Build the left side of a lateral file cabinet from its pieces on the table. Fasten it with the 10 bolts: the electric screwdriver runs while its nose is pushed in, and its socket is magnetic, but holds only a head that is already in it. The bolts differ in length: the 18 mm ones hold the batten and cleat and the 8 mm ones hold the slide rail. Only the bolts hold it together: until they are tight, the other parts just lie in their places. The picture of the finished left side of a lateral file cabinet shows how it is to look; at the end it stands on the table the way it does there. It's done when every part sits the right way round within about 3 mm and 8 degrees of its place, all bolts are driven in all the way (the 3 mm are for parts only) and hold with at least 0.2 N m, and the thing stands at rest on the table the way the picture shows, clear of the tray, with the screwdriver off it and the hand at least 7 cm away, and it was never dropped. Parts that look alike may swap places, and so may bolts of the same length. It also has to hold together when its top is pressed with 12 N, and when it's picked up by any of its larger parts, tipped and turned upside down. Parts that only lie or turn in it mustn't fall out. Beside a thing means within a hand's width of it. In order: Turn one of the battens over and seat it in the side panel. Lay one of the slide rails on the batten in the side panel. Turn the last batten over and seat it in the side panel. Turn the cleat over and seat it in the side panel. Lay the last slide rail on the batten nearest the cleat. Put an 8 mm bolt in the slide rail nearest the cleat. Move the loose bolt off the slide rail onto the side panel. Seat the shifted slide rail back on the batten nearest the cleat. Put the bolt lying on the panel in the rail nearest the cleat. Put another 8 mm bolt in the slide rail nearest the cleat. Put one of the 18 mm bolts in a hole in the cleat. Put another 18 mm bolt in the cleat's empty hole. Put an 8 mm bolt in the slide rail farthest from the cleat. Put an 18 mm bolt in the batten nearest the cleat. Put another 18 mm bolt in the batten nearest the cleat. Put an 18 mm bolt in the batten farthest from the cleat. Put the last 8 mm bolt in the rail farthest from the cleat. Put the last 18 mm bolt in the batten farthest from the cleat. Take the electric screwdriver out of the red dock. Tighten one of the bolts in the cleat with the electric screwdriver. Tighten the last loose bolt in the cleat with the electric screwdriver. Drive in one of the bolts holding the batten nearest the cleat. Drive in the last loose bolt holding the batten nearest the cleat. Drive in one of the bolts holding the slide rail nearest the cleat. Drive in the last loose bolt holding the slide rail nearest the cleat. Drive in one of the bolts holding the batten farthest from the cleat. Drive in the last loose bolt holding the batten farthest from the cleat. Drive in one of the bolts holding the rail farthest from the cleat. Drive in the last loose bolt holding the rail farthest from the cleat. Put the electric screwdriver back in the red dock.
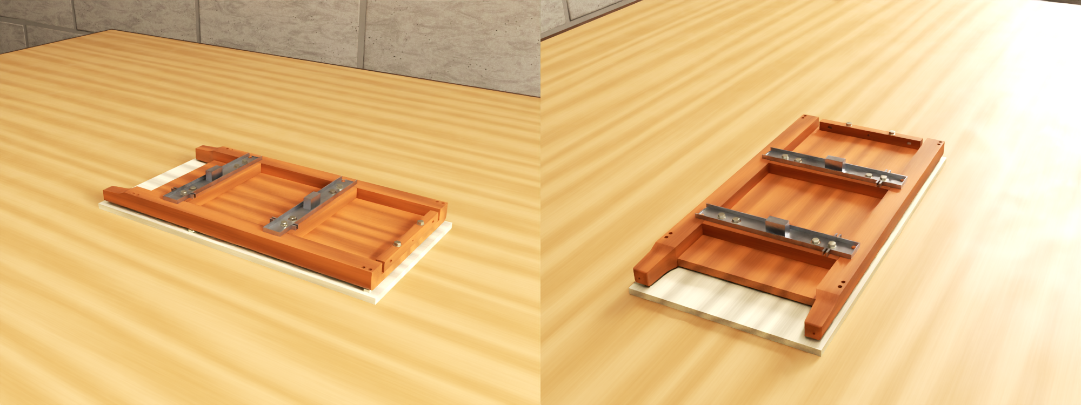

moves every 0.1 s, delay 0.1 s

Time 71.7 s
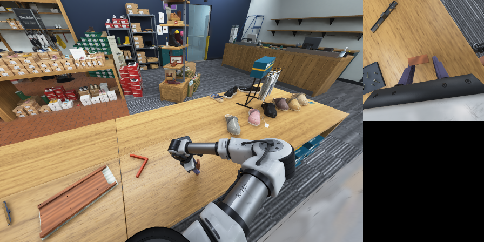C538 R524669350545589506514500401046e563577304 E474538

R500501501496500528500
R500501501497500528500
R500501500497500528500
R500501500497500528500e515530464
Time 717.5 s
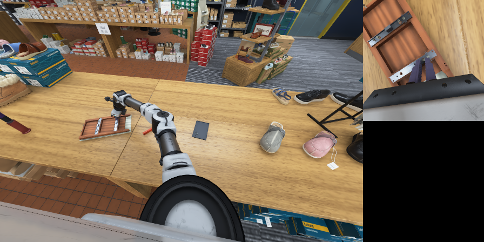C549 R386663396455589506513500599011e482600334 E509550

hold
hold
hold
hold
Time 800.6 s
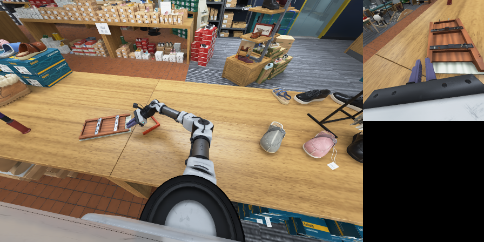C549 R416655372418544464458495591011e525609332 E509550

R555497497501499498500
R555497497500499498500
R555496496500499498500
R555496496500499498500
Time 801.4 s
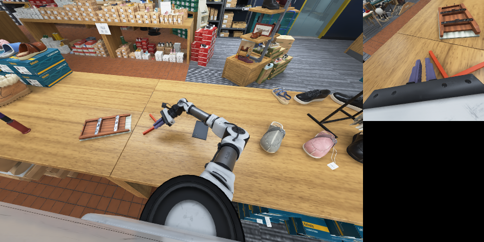C549 R461653369421549464457497590011e556605319 E509550

R555502496500499498500
R555503497500499498500
R555504497500499498500
R555504497500500498500
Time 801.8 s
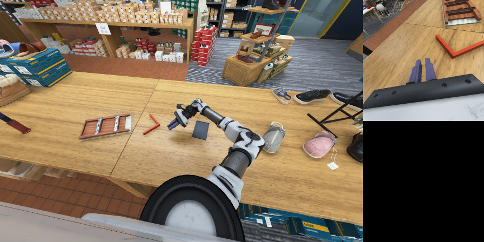C549 R483654368422551463456498590011e567603311 E509550

R554503498501500498500
R554502498501499497500
R555502497e511496488
R552501497500499498500
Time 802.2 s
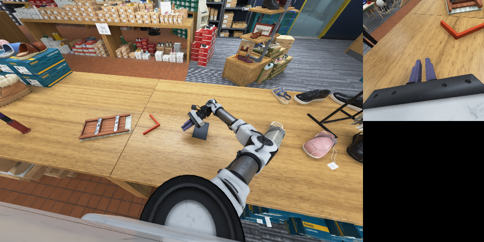C549 R506655367424554464456498590011e573600305 E509550

R546500498500500498500
R534499498
R523500498
R511501499
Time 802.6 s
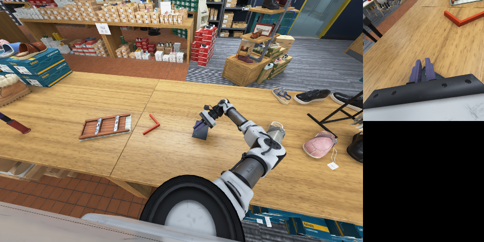C549 R523655366425556464456499590011e577599301 E509550

R504500500
hold
hold
hold
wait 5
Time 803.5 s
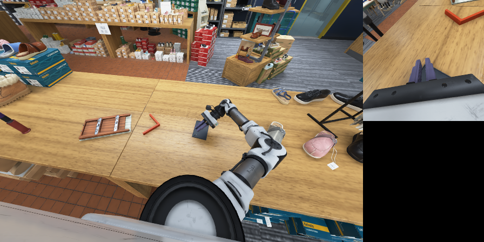C549 R525655366425556464456499590011e577598301 E509550

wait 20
R500502500
R500512500
R499522500
R499527499
R500525499
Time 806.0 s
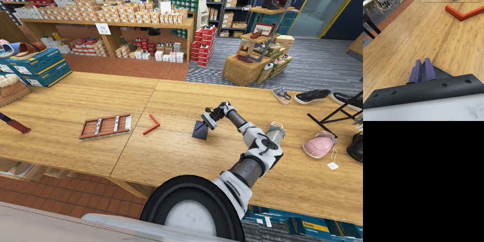C549 R525661366425556464456499590011e576600301 E509550

R500518499
R500511500
R500506500
R500504500
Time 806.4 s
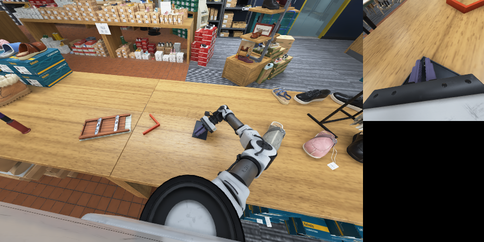C549 R525667366425556464456499590011e574604302 E509550

hold
R500502500
hold
hold
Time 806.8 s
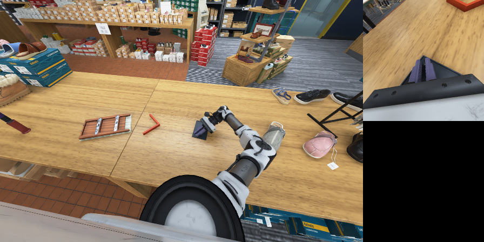C549 R525668366425556464456499590011e573605302 E509550

hold
hold
hold
R500500500500500500489
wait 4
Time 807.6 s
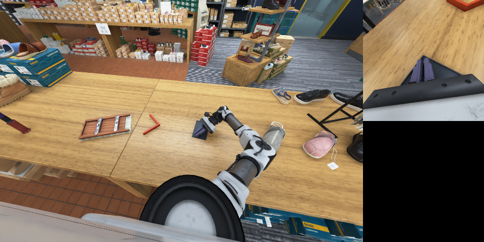C549 R525668366425556464456499590006e573605302 E509550

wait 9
R500498501
R500494501
R496487501502499500500
R491480501505497501500
R482474502510494502500
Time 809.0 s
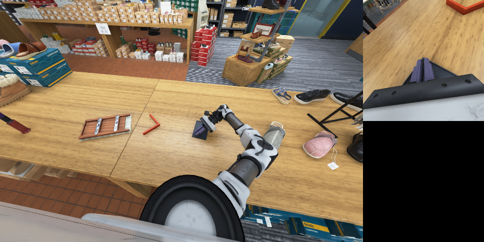C549 R524665366426556464455497589006e574604302 E509550

R472471502515490504500
R463474503519486505500
R457480504522484506500
R453488505524483506500
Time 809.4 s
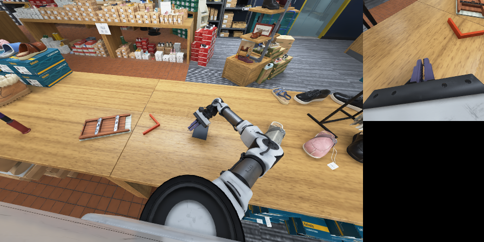C549 R511654367428560465442476578006e576600301 E509550

R451494505525482506500
R450497506526481506500
R451498506525480505500
R451497506525480505500
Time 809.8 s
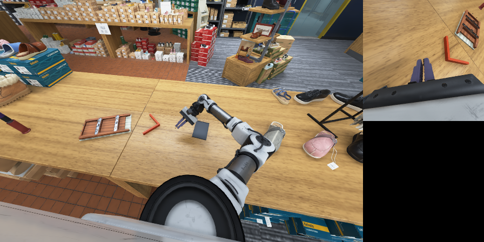C549 R491652369431566469429447546006e572601306 E509550

R450497505524479505500
R450497504524479505500
R450497503524479504500
R451498503524478504500
